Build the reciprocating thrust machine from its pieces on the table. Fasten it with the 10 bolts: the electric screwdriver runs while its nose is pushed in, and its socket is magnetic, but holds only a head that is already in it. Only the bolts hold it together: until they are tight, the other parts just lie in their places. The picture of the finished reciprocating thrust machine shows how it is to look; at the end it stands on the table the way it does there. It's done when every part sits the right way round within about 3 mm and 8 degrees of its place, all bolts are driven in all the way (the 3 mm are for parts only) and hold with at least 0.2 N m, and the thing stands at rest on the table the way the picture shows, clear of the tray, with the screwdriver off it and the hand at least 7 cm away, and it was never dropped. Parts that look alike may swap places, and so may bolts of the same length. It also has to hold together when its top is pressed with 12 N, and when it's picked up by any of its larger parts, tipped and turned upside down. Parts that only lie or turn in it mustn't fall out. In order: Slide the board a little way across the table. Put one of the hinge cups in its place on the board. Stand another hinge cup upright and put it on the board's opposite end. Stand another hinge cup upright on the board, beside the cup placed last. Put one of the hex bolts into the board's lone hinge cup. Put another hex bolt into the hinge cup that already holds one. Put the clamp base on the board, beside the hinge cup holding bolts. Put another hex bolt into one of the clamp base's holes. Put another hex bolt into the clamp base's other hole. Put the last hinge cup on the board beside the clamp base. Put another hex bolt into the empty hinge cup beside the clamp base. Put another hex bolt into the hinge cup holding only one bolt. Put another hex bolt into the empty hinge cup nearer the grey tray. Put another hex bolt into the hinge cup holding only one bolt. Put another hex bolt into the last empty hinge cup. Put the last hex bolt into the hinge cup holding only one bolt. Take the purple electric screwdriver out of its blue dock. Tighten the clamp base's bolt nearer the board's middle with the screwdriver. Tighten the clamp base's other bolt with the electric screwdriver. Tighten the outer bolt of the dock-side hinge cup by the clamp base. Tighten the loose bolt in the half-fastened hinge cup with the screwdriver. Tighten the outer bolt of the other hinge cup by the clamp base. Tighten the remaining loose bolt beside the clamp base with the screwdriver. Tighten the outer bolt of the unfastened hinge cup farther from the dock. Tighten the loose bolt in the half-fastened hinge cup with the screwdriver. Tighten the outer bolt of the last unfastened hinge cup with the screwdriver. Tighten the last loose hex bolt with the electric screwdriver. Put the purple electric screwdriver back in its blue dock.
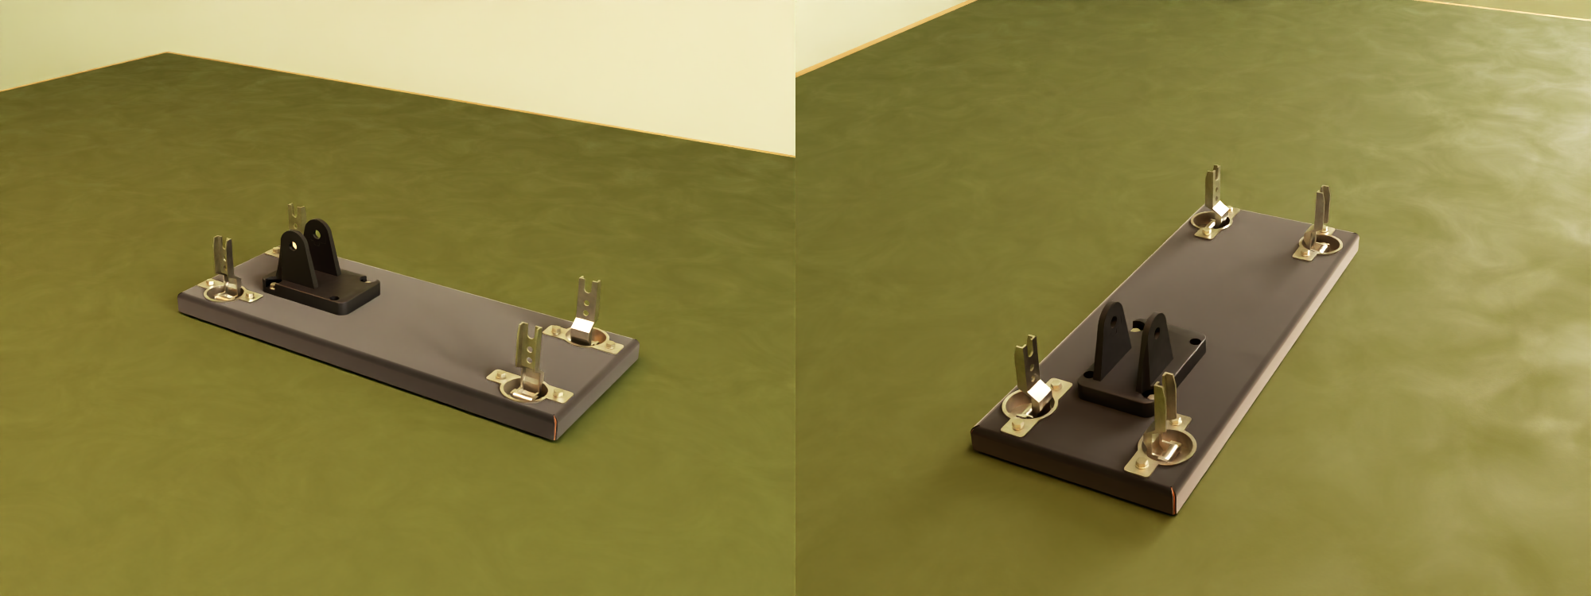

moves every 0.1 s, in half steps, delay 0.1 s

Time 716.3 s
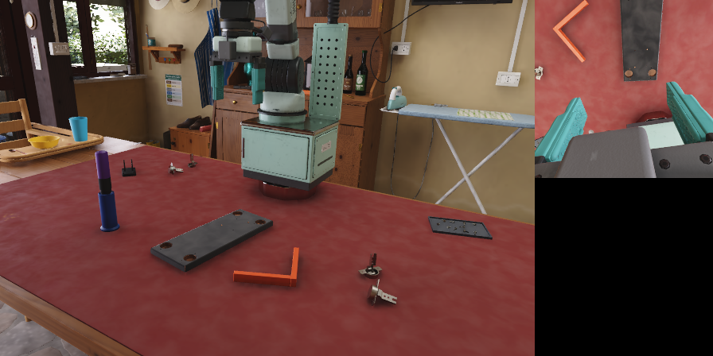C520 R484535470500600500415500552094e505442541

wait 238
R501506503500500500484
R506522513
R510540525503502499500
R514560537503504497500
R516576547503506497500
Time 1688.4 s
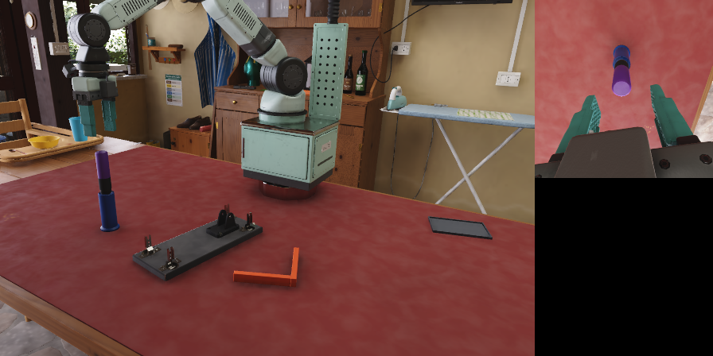C520 R399558489500600500465500406060e455466538

R493518506
R497516501
R500510500
R500506500
R500504500
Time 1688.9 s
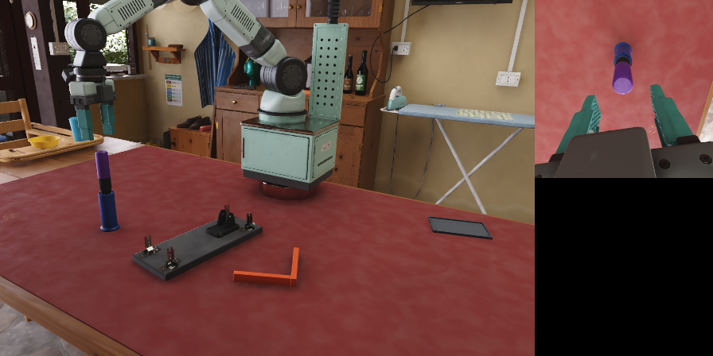C520 R398562490501600500463500407060e453468538

hold
hold
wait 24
R500510500
R499528502
R500550504
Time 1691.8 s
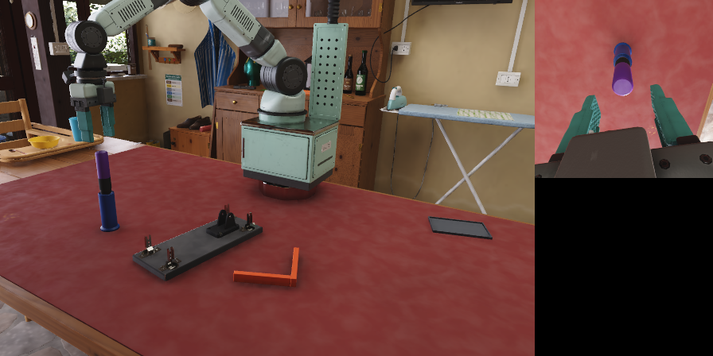C520 R398563490501600500463500407060e453468538

R500566504500502500500
R501574503e486528480
R500576500
R500570500
R499558502
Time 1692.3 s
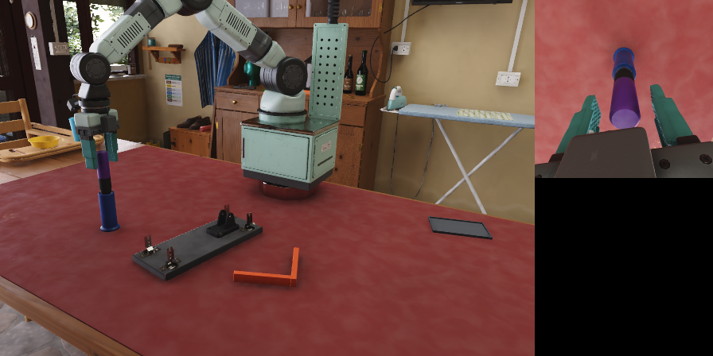C520 R398581490501600500462500407060e449475534

R500542500
R498530499
R500522500
R500514500
R500510500
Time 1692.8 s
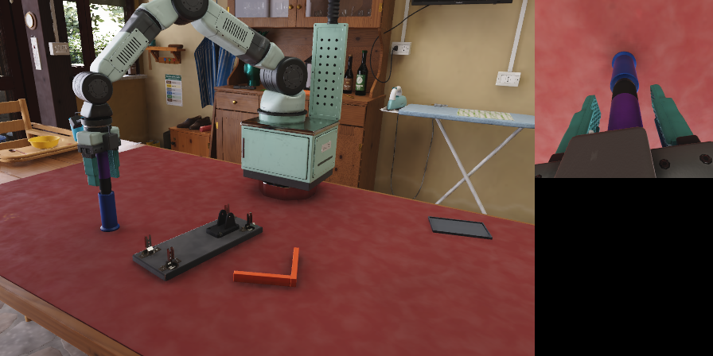C520 R398591490501600500462500407060e446481532

R500506500
R500504500500500500460
R500502500500500500460
R500500500500500500460
R500500500500500500460
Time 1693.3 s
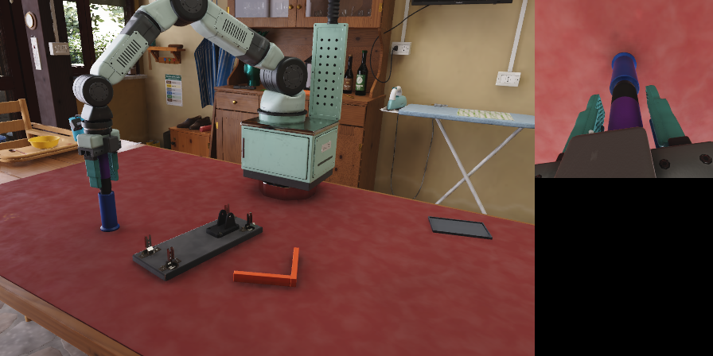C520 R397592490501600500462500407035e445482532

R500500500500500500465
hold
hold
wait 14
R502488501
R502470501
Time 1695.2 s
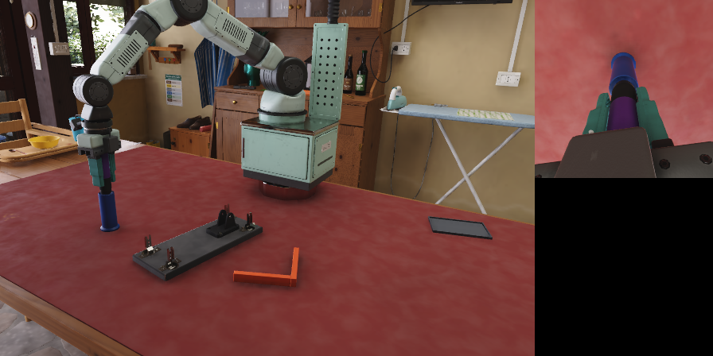C520 R397592490501600499462500407030e445482532

R500446500
R500432500
R500424500
R500422500
R498424499
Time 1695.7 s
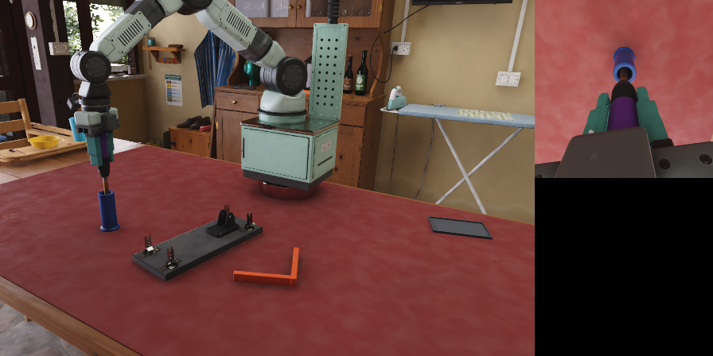C520 R398576491501600500462500407030e449474535

R500424500
R514438497500502500500
R533458491500504500500
R560486484500506500500
R579504479500510500500
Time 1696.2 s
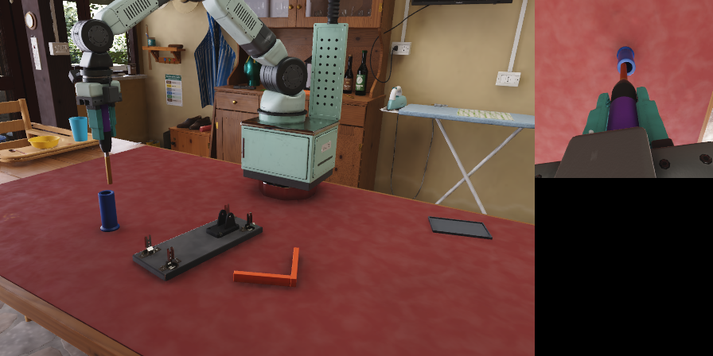C520 R402561489501600500460500408030e456466538

R590512477500512500500
R595512476500512500500
R597514475501512498500
R597514475501512498500
R597514477500512500500
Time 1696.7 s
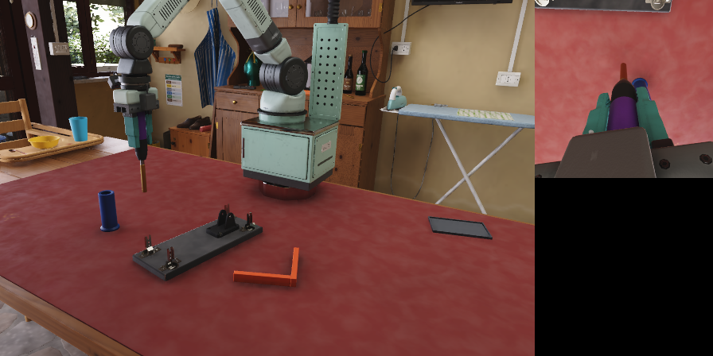C520 R427565483501600500451500413030e467458534

R599512476500512500500
R597514477501512498500
R595514474501512498500
R595514474500512500500
R597512475500512500500
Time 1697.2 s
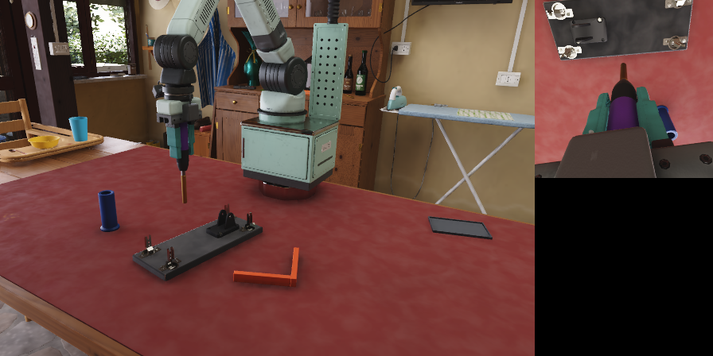C520 R453569476501600500441501419030e479454530

R588514478500510500500
R573514483500508500500
R554518488501506498500
R531524492500504500500
R513526499500502500500
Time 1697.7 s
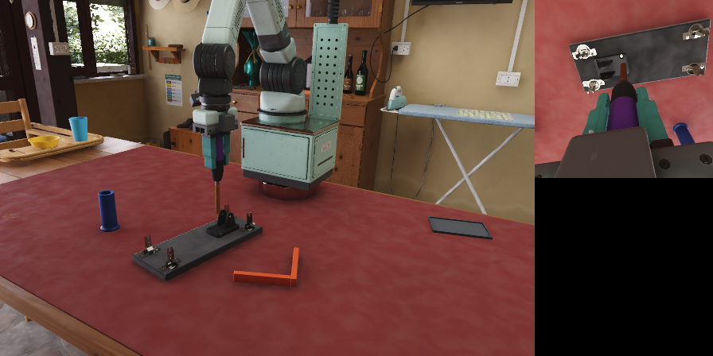C520 R472574472500600501435501424030e488454524

R504524500
R500518500
R500512500
R500506500
hold
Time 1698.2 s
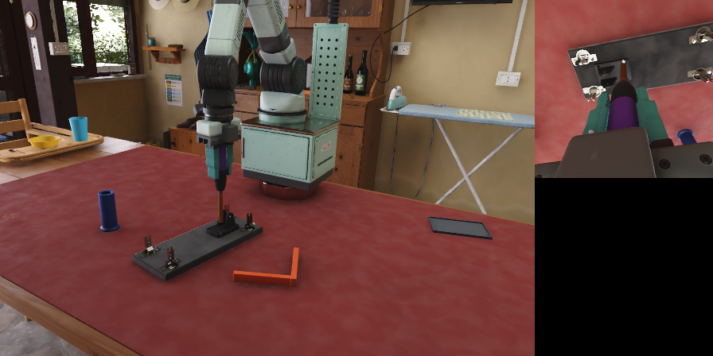C520 R473579472500600500434500425030e488457520

R500500500
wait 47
R497504501
R497508501
R497510501503500499500
R496508499
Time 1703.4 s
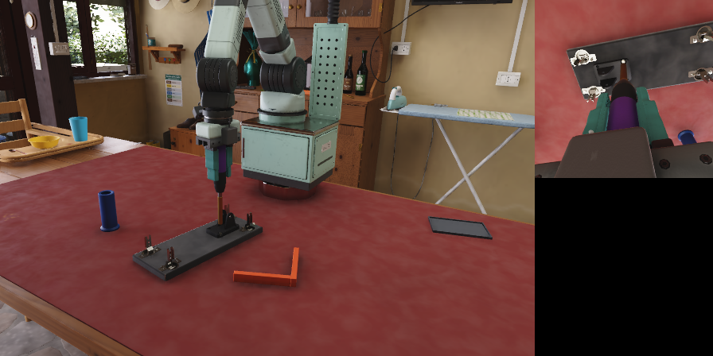C520 R473581472500600500434501425030e487457520

R496508499
R497510501
R497510501
R500510500
R500508500
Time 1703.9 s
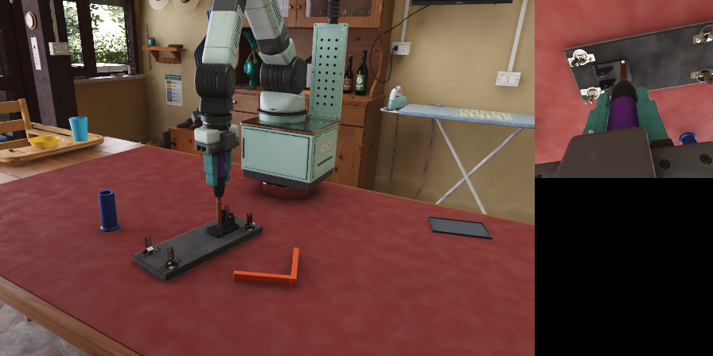C520 R472583472501600502434502425030e486459518

R500508500
R500506500
R500506500
R500504500
R500504500
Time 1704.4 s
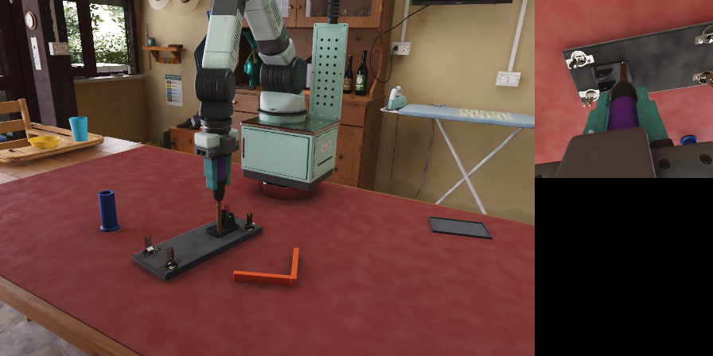C520 R472586472501600502434502425030e485461516

R502502501
R502502501
R501500503
R501502503
R501502503
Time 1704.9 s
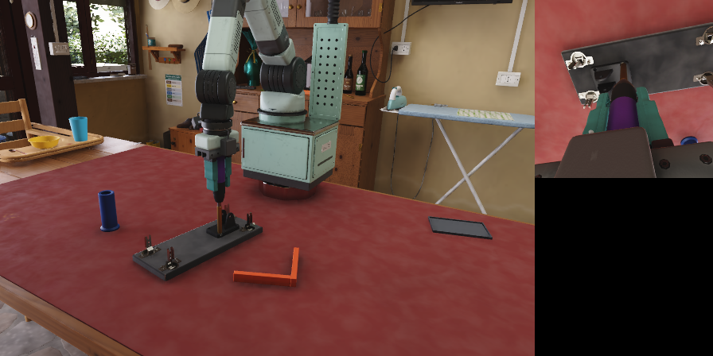C520 R472587472501600501434501425030e485461516

R501502503503500499500
hold
hold
R499504502
hold
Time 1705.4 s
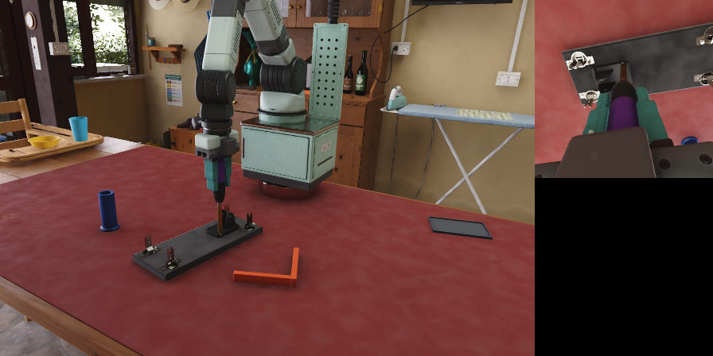C520 R472587472501600501434501425030e485461516

R500504500
R498502499
hold
R499502502499500502500
hold
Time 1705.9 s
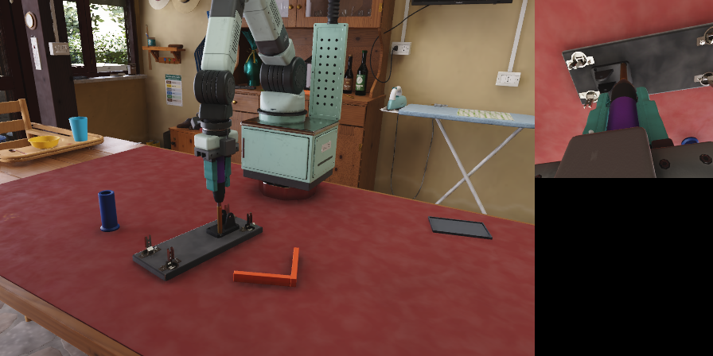C520 R472587472502600502434502425030e484461516

hold
R501502503
R501502503499500502500
hold
hold
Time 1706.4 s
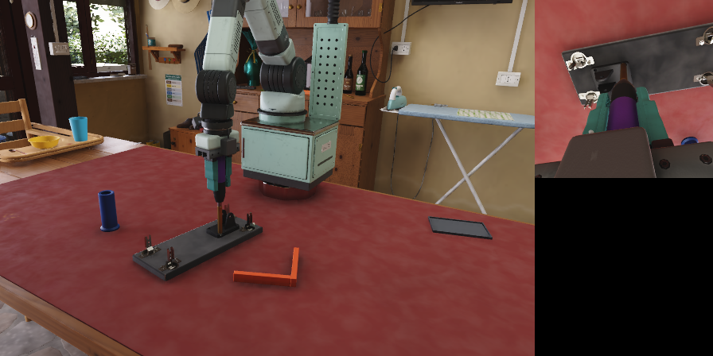C520 R473587472501600500434500425030e485460516

hold
hold
hold
hold
hold
